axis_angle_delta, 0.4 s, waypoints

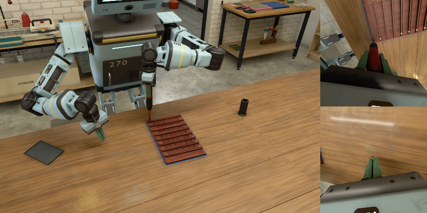R 419 -220 808, 2 21 -98, 36 -91 -19, 2. L 338 39 946, 0 -1 -100, 87 -50 0, 30. Base. Camera 1350 -306 1604, -76 30 -57, 36 93 1

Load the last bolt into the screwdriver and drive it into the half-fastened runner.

right position: 3.1 11.8 0.0; rotation: 0.15 -0.27 0.95 28.1; gripper: 0.0
left position: 0.0 0.0 -0.4; rotation: -0.64 0.44 -0.63 0.2; gripper: 0.0
base: 0.0 0.0 0.0
